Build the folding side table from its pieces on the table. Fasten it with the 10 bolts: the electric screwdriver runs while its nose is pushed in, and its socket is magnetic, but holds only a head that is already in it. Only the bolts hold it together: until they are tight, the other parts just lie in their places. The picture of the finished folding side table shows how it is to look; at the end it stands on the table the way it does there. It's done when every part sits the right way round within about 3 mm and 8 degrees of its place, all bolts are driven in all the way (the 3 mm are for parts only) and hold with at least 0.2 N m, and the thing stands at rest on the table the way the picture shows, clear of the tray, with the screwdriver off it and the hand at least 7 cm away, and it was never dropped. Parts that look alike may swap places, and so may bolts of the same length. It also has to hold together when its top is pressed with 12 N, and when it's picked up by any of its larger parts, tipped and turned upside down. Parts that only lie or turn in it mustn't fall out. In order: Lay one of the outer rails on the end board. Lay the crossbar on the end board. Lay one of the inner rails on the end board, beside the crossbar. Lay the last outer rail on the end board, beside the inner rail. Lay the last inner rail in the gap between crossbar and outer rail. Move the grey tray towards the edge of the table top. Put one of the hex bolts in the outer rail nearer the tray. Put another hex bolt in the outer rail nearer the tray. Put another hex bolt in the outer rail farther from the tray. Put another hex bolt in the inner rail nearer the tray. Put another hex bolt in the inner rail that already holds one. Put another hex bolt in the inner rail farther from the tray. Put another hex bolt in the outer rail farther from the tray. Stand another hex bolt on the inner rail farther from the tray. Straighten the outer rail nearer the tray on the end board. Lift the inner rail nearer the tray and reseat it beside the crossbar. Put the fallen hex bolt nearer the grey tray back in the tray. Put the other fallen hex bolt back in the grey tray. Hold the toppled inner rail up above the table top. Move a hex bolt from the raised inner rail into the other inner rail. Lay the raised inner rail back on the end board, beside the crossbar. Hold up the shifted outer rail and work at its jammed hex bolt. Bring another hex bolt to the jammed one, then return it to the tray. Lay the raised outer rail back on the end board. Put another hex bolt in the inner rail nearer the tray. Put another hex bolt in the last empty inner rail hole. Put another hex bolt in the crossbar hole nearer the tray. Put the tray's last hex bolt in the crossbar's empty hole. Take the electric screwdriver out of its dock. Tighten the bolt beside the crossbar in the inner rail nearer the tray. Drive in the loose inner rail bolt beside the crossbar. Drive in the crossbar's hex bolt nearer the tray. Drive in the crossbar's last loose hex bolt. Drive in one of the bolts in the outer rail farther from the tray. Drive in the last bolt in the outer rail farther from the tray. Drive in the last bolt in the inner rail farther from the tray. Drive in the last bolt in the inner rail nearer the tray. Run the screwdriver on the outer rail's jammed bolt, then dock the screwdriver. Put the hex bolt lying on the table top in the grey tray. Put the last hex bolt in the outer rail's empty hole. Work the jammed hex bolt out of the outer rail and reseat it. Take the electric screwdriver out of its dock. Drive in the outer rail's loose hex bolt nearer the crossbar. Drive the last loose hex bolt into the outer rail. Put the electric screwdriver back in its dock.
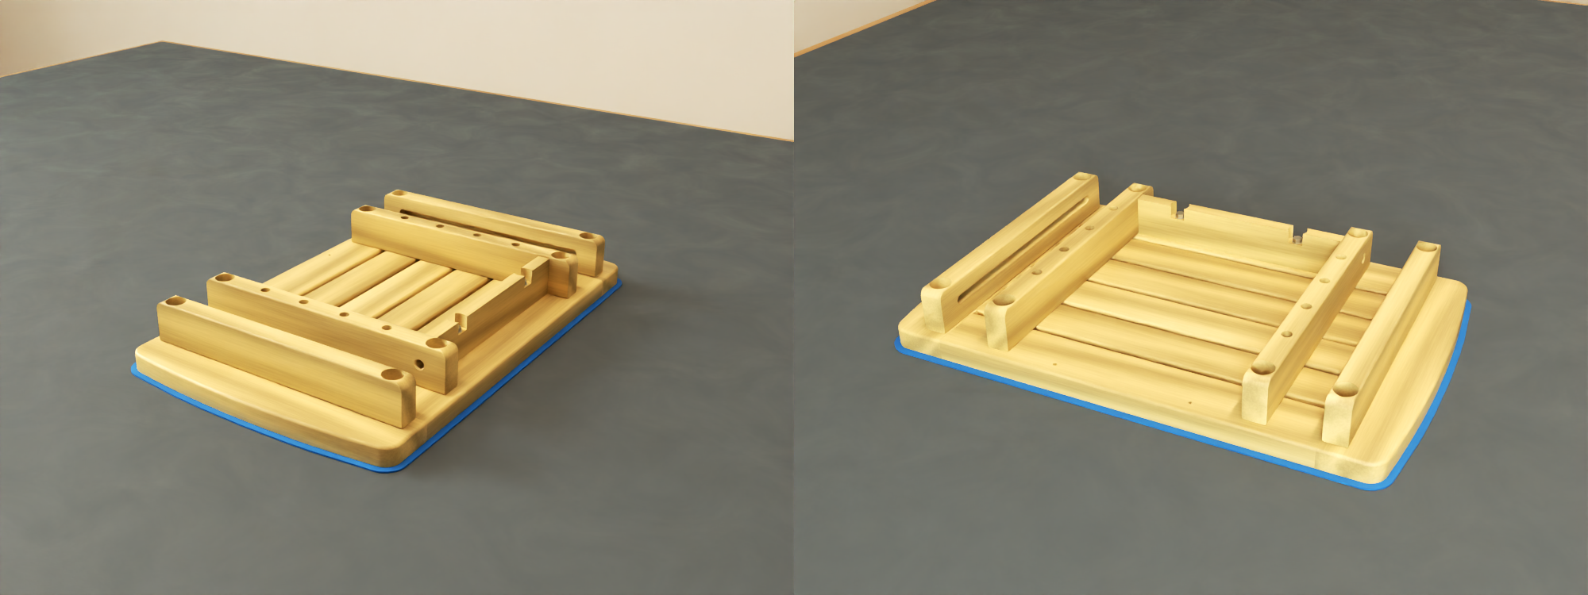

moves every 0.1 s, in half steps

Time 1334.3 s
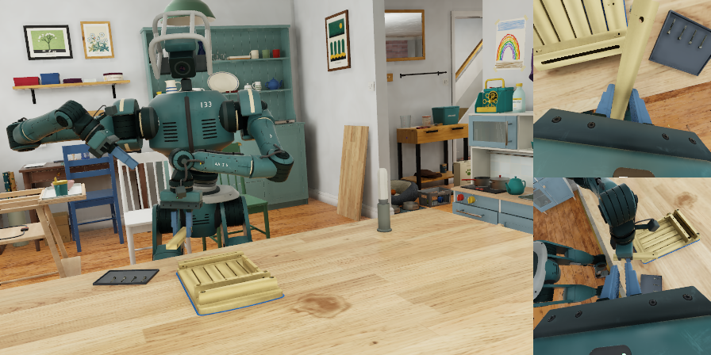C509 R407537577569571509512500401012e311512618 L434588577490600499401490503027e506549610

R510500487 L501486498504464508500
R511502486 L502486497504464508500
R512502487 L502488497504462508500
R512500487 L502488497504462508500
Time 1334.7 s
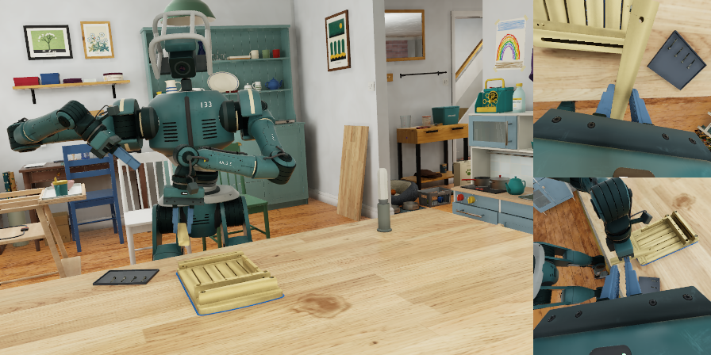C509 R410537574569571509512500401012e313512615 L434586577484599499404485475027e507551611

R510500487 L501486496506464509500
R510500487 L502486494506464509500
R510500487 L501486496507462508500
R511502488 L502486497507462508500
